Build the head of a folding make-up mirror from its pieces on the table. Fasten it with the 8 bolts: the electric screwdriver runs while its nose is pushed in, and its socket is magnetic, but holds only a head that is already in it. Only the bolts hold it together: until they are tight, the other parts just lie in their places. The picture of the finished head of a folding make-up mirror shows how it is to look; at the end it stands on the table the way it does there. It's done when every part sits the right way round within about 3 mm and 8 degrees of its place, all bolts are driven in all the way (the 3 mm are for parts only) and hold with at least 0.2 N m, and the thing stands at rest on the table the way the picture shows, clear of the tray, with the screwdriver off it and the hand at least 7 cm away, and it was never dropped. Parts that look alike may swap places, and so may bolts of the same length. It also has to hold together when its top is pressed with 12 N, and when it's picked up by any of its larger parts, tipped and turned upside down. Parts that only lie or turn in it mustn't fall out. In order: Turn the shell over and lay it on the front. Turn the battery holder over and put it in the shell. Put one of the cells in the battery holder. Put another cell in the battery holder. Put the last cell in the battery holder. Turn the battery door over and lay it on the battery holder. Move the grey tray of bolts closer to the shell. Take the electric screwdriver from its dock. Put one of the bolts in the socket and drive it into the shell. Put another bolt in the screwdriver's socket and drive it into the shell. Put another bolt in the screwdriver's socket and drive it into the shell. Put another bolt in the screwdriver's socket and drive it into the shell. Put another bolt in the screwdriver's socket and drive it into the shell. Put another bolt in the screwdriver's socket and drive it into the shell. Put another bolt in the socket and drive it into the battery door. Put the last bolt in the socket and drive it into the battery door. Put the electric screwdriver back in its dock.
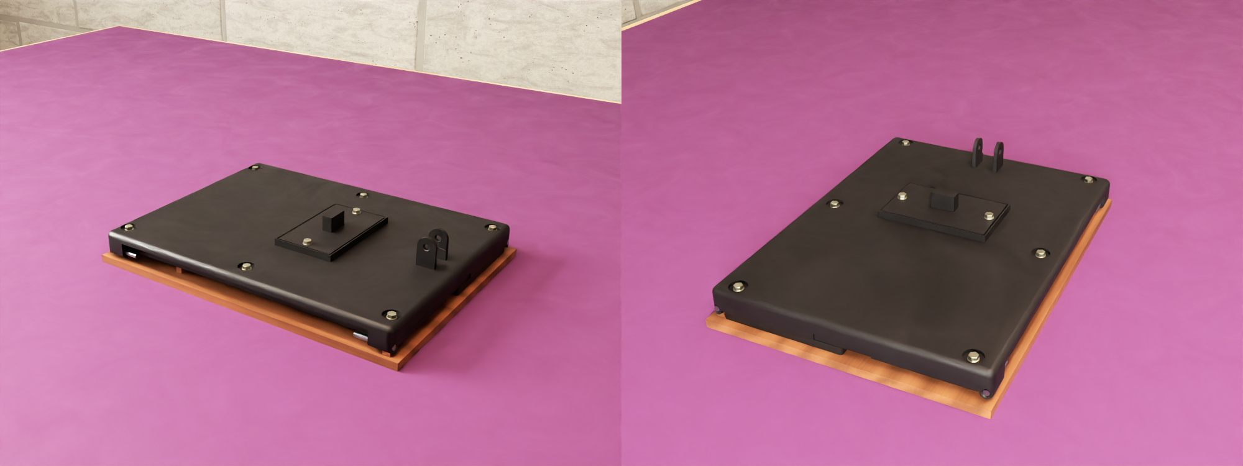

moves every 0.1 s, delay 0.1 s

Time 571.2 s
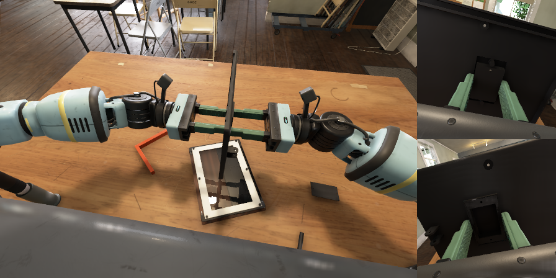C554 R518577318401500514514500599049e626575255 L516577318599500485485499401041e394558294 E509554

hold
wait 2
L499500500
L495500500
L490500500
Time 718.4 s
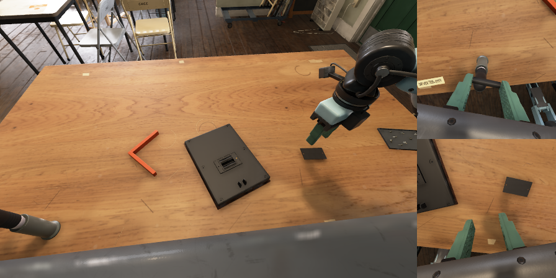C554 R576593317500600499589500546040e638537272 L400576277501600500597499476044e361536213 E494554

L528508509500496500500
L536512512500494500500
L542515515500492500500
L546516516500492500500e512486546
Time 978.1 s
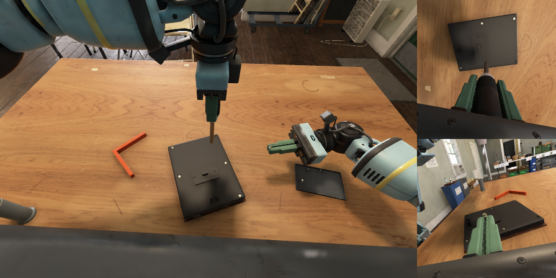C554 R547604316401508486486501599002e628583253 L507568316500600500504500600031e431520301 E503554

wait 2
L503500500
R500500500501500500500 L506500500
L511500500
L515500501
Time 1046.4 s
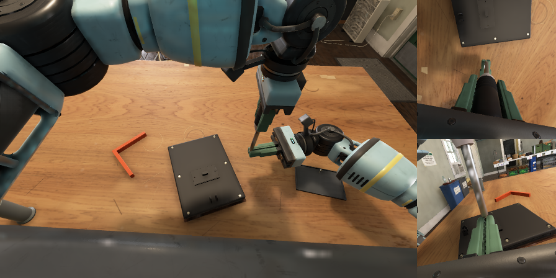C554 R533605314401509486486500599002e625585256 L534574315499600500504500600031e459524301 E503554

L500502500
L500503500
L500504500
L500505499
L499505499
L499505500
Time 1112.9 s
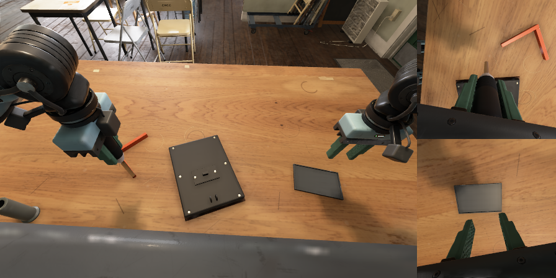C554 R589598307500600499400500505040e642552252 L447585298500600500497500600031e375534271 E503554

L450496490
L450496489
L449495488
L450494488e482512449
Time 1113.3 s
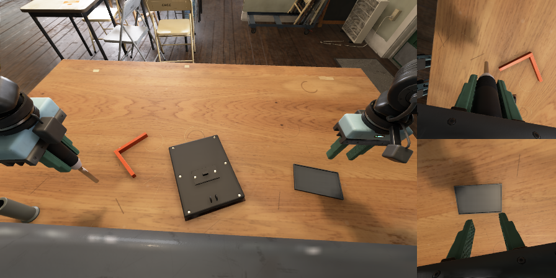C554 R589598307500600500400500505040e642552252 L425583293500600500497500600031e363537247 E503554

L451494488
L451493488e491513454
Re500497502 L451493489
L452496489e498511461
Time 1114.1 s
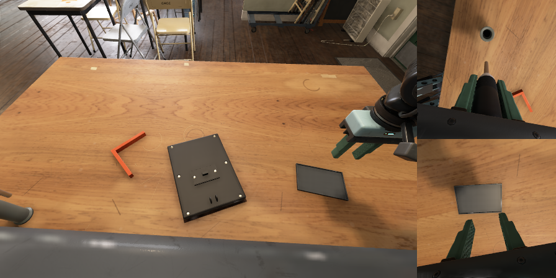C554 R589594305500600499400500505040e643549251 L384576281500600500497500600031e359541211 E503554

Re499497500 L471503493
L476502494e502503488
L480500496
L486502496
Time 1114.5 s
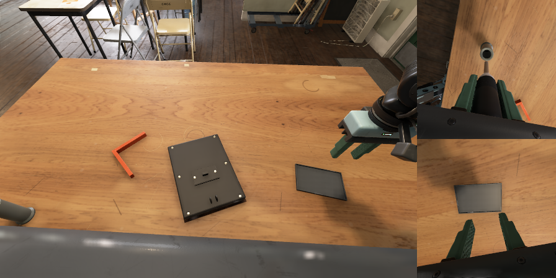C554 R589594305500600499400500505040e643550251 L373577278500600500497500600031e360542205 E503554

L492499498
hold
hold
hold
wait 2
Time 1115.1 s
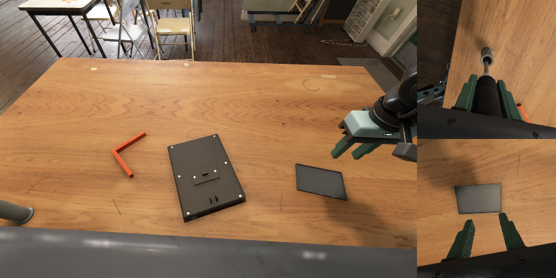C554 R589594305500600499400500505040e643549251 L371577278500600500497500600031e360542204 E503554

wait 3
L500500500
L500502501
L500505501
L501510500
L501515500
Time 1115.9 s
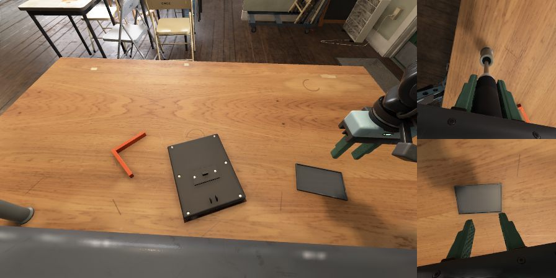C554 R589594305500600499400500505040e643549251 L371580278500600500497500600031e360542204 E503554

L501519500
L501522501
L501524501
L501523500e501503497
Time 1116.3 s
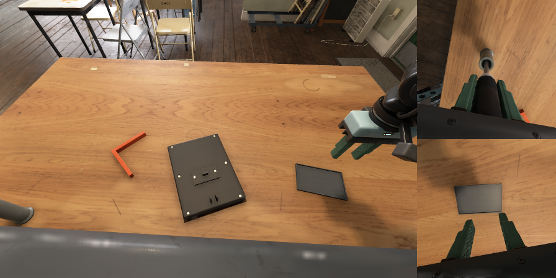C554 R589594305500600499400500505040e643549251 L371590278500600500497500600031e360542202 E503554

Re500500501 L500520499
L500517499e500502498
L499515500
L499516500
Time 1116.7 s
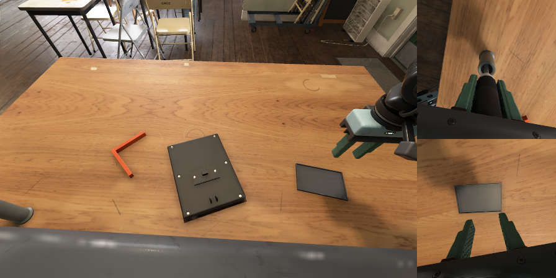C554 R589594305500600500400500505040e643549251 L371599278500600500497500600031e361542202 E503554

L500513500
L501509500
L501506500
L500503500
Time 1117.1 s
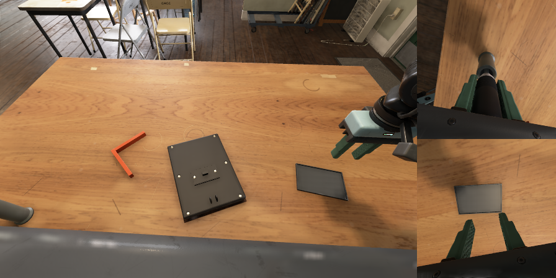C554 R589594305500600499400500505040e643549251 L371603278500600500497500600031e360542202 E503554

L500501500
hold
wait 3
L500500500
L500502500
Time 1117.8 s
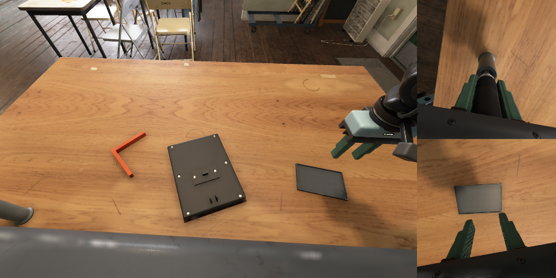C554 R589594305500600499400500505040e643549251 L371604278500600500497500600031e360542202 E503554

L500504501
L500504501
L500504500
L500504499
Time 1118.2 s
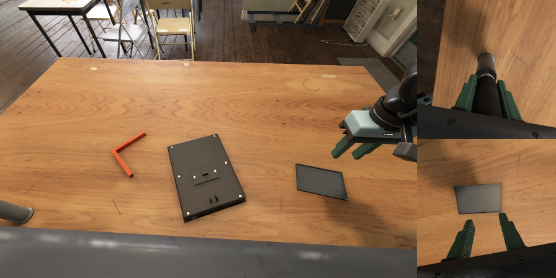C554 R589594305500600499400500505040e643549251 L371606278500600500497500600031e360542202 E503554

L500503500
L500503500
L501504500
L501504500
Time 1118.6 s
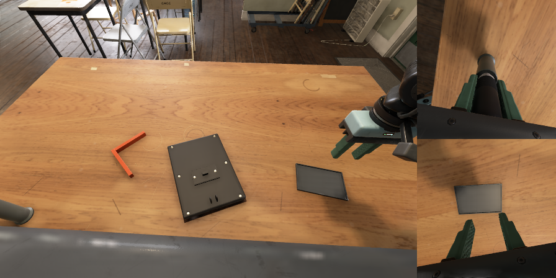C554 R589594305500600500400500505040e643549251 L370607278499600500497500600031e360542203 E503554

L500499500
L501499500
hold
hold
hold
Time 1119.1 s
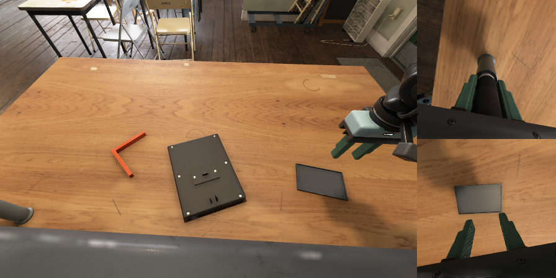C554 R589594305500600499400500505040e643549251 L370607278499600500497500600031e360542203 E503554

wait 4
L502500501500500500519
hold
L501500500
hold
hold
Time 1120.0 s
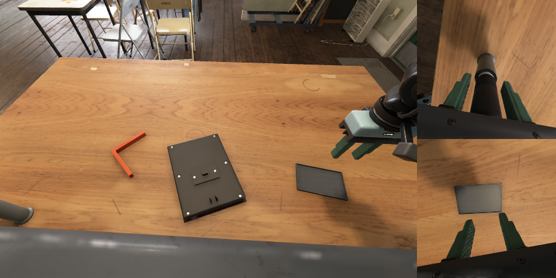C554 R589594305500600499400500505040e643549251 L371607278499600500497500600050e360542203 E503554

L500499500
L500497500
L500493500
L499489500
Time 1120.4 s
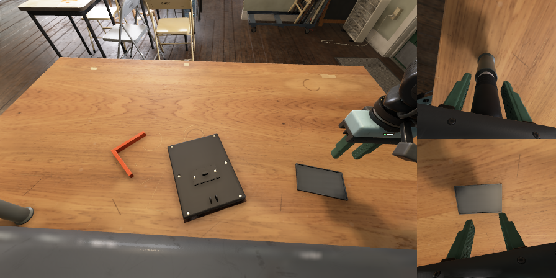C554 R589594305500600499400500505040e643549251 L371606278499600500497500600050e360541202 E503554

L499484500
L500480500
L501477500
L501476500
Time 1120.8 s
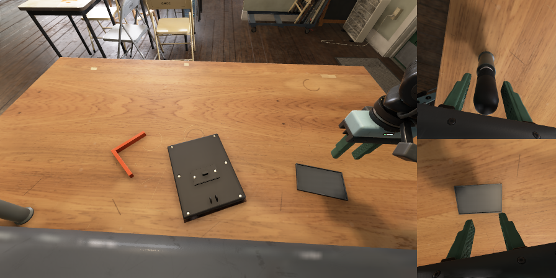C554 R589594305500600499400500505040e643549251 L371597278499600500497500600050e360541202 E503554

L500476500e500503501
L499476500
L499476501
L500477501
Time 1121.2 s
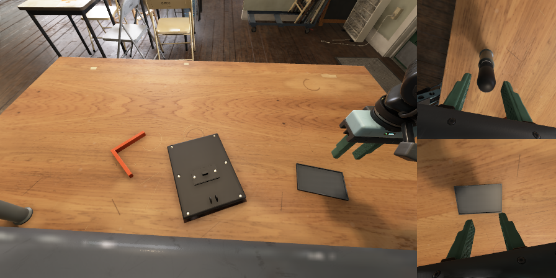C554 R589593305500600500400500505040e643549251 L371586278499600500497500600050e360541202 E503554

L501481500
L500485500
L500489500
L500494500
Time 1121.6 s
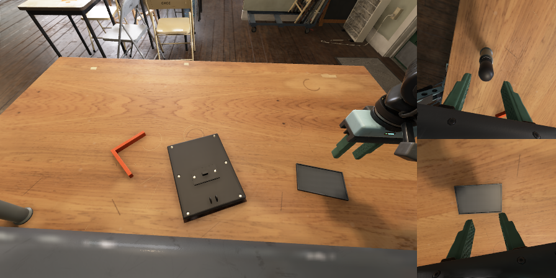C554 R589593305500600499400500505040e643549251 L371579278499600500497500600050e360540204 E503554

L500498500
hold
L500500500
hold
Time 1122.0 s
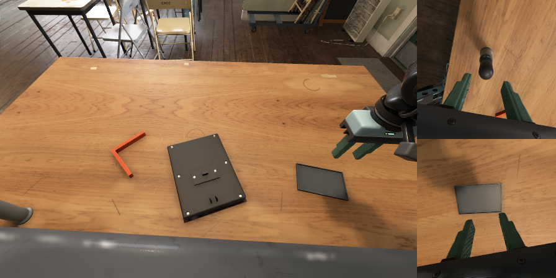C554 R589593305500600499400500505040e643549251 L371578278499600500497500600050e360540204 E503554

hold
hold
hold
hold
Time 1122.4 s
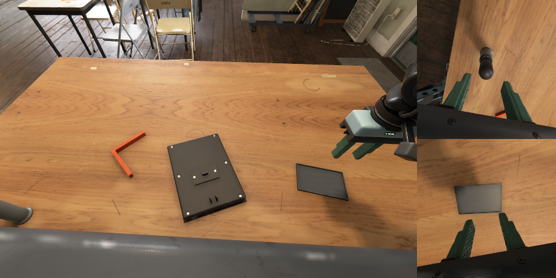C554 R589593305500600499400500505040e643549251 L371578278499600500497500600050e360540204 E503554

hold
hold
hold
hold
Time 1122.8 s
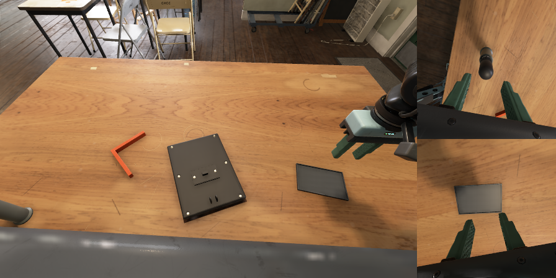C554 R589593305500600499400500505040e643549251 L371578278499600500497500600050e360540204 E503554

done
